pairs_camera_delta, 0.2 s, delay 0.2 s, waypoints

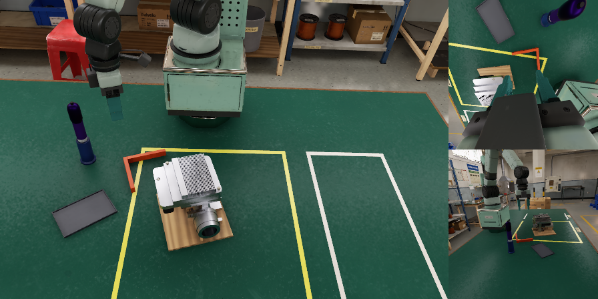R -274 -104 950, -4 72 69, -35 -66 66, 52. Camera 869, 5 -72 -70

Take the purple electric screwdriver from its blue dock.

position x=-90 y=-38 z=+33 rotation rx=+1.1 ry=-10.1 rz=-8.9 grip=+4
